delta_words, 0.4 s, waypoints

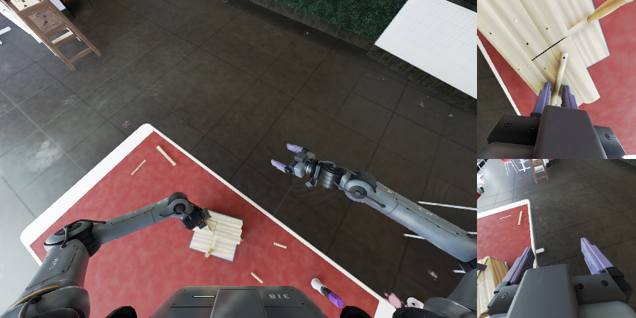R 187 626 263, -60 53 60, 71 0 71, 94. L -177 861 12, 0 100 0, -85 0 -53, 25. Base. Head 0 69. Camera 1018, 0 93 36, 100 0 0

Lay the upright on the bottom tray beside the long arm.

R right 0 L up 5 ccw 1 close 7 E500500
